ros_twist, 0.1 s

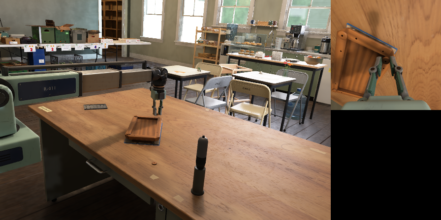R 900 125 74, 0 0 -100, 96 -29 -1, 21. Base. Camera -144 -962 578, 68 67 -31, 71 -70 6

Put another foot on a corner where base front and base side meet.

twist: {linear: {x: 0.012, y: -0.005, z: -0.023}, angular: {x: 0.00, y: 0.00, z: 0.00}}
gripper: {position: 0.016}
cmd_vel: {linear: {x: 0.000, y: 0.000}, angular: {z: 0.00}}
